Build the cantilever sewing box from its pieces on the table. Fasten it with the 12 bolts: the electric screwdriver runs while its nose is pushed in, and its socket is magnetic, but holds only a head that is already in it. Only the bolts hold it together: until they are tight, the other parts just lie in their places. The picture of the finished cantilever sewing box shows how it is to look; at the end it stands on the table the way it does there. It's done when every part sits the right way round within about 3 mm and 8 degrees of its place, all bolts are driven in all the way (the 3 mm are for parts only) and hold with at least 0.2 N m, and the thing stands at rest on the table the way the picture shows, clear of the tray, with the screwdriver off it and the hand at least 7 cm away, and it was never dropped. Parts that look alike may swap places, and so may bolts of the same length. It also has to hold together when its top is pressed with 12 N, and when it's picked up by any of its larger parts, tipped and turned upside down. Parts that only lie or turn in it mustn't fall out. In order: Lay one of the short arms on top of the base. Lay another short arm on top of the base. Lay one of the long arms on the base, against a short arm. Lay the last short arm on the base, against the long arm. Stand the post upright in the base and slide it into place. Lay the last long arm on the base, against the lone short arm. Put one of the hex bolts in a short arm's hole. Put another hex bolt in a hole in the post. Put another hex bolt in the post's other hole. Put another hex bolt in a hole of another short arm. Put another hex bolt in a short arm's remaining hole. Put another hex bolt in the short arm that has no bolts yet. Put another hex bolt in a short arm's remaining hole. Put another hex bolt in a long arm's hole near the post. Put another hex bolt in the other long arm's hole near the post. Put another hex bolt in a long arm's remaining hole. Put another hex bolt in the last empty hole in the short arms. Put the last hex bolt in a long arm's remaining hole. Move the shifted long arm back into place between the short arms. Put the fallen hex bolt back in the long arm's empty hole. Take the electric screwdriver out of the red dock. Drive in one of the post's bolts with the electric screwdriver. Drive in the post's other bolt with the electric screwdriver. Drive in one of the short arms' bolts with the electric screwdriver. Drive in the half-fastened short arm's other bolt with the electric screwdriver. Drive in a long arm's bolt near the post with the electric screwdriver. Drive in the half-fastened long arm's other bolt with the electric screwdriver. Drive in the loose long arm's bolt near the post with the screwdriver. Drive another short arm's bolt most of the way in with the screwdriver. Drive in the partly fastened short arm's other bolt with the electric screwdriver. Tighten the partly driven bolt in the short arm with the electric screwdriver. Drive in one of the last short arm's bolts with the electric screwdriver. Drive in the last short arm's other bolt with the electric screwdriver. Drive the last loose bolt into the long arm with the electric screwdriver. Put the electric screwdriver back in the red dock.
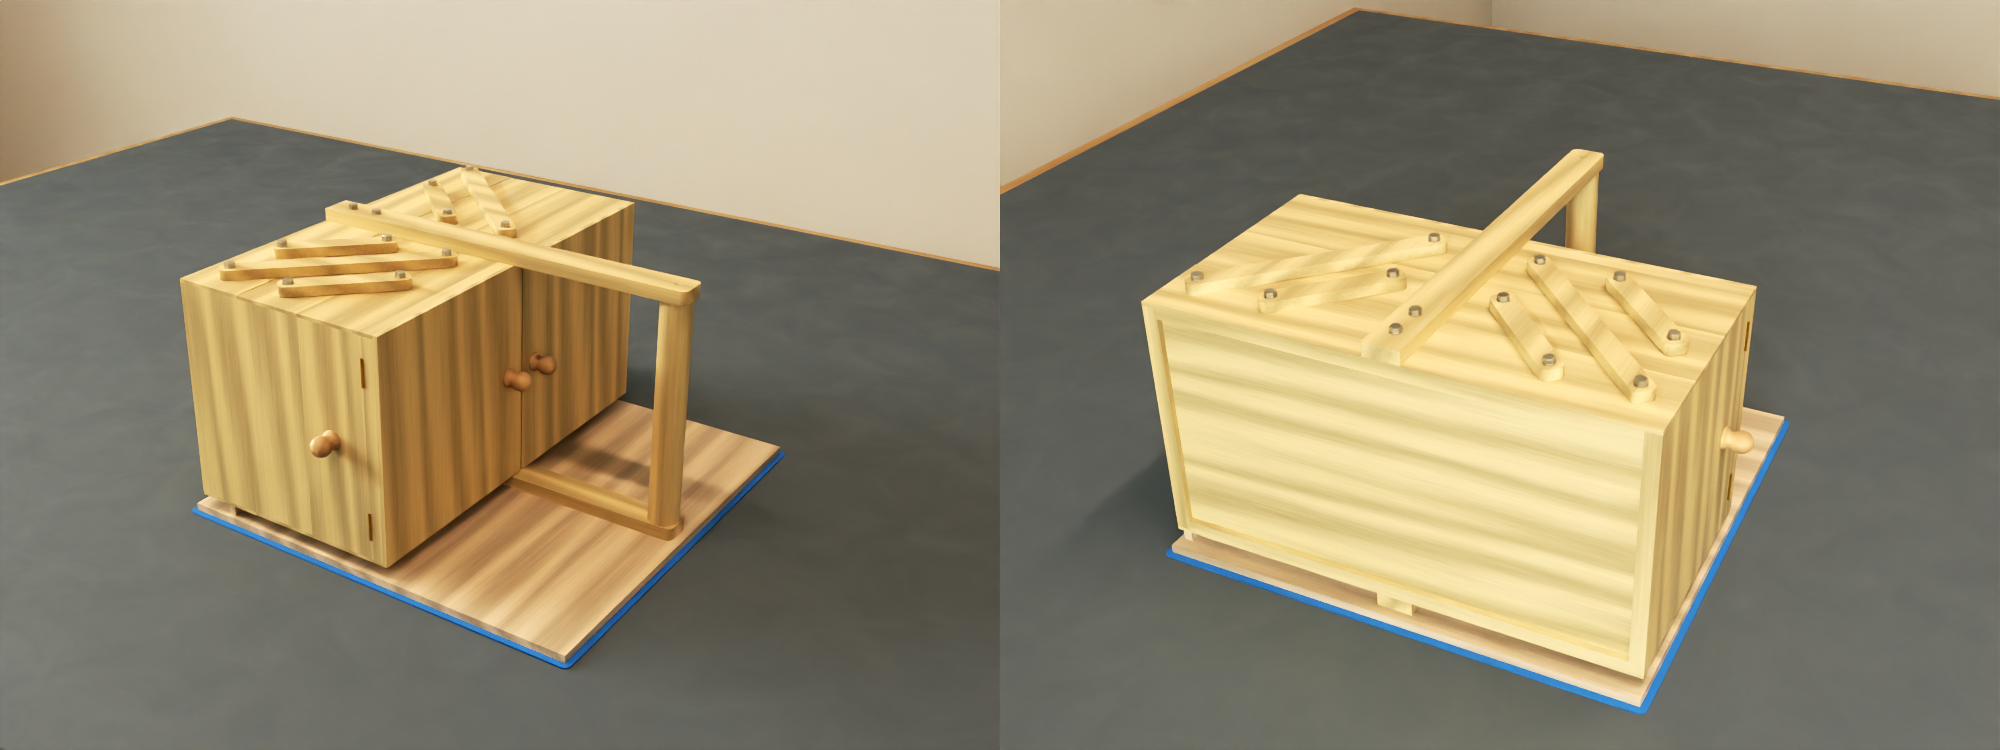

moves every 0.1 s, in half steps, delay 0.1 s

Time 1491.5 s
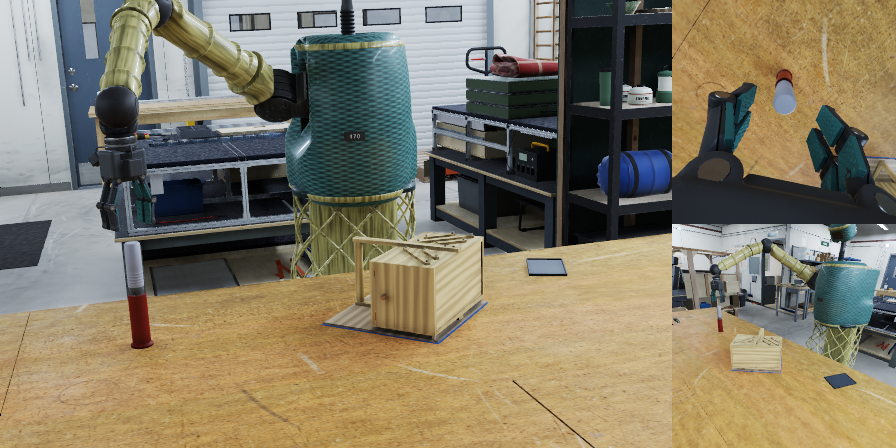C513 R391585662500600499571501571070e388475771

hold
hold
hold
R502498500
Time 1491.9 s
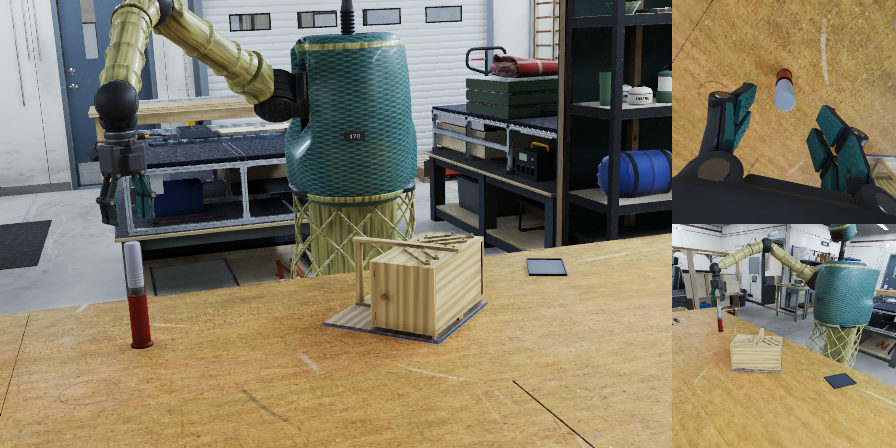C513 R391584662500600499571501571070e388474772

hold
hold
hold
hold
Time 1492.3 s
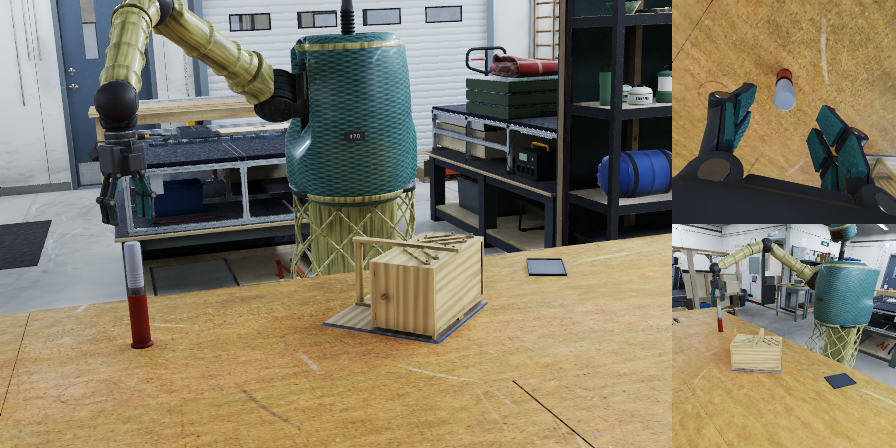C513 R391584662500600499571501571070e388474772

hold
hold
hold
hold
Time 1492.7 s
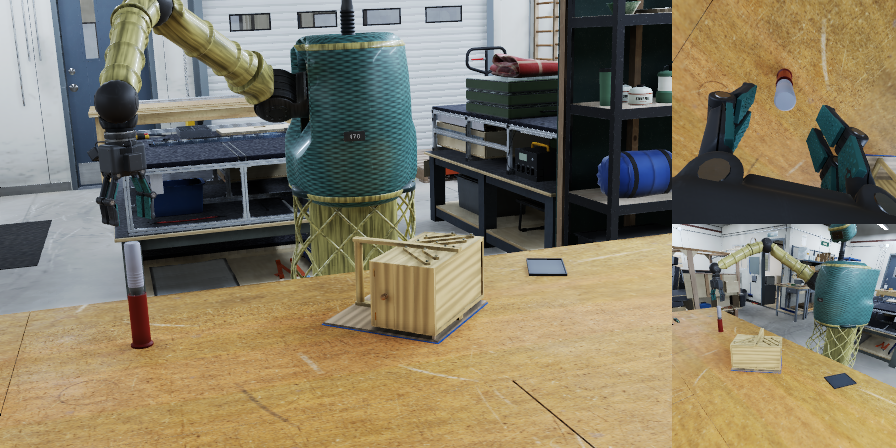C513 R391584662500600499571501571070e388474772

done
